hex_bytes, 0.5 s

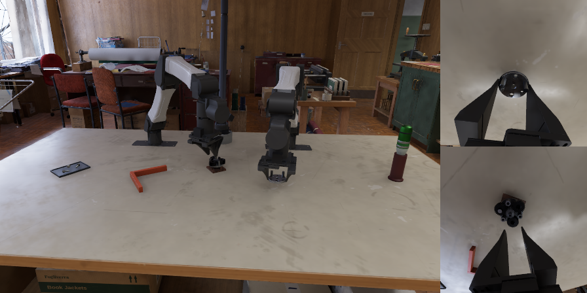R -27 401 1023, -2 100 1, 85 2 -53, 30. L 182 431 886, -1 100 -1, 97 0 -25, 56. Camera 476, 0 35 94, 100 0 0

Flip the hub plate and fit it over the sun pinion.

80C7D476B60789780C0008547706F58E96998C4633
